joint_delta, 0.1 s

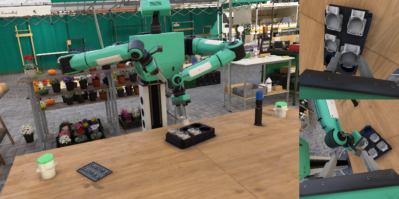R joints 87 56 -79 112 -52 72 -19, 483 -143 372, -25 66 -71, 89 -13 -44, 68. L joints 88 12 -112 111 67 -77 31, 465 -19 121, 23 6 -97, -94 -25 -24, 46. Torso joints 675. Base. Camera 1670 -598 600, -92 29 -27, 32 94 -7

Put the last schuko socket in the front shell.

R500500500500500499501500 L487499490493484505501490 B500500500
